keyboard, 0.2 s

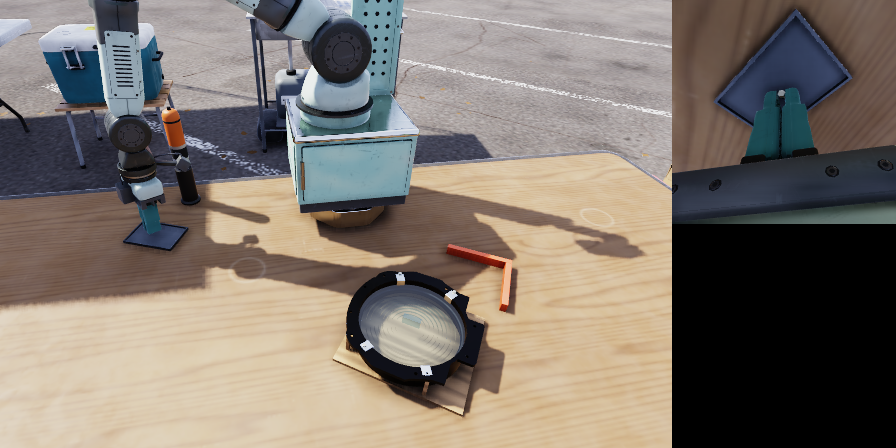R -391 556 693, -4 100 -4, 68 0 -73, 6. Camera 591, 1 62 79, 100 -2 0

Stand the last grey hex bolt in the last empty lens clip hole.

> d2 r1 i2 q16 l1 x6
